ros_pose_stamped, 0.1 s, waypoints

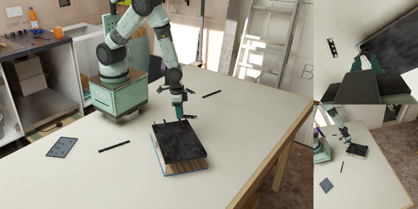R 377 50 117, 9 7 -99, 53 -85 -1, 30. Camera 1074 -875 838, -59 64 -50, 75 66 -3
pose: {position: {x: 0.3775, y: 0.0498, z: 0.1172}, orientation: {x: -0.959, y: -0.277, z: -0.054, w: 0.019}}
gripper: {position: 0.0301}

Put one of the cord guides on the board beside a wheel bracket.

pose: {position: {x: 0.3771, y: 0.0505, z: 0.1212}, orientation: {x: -0.961, y: -0.271, z: -0.054, w: 0.017}}
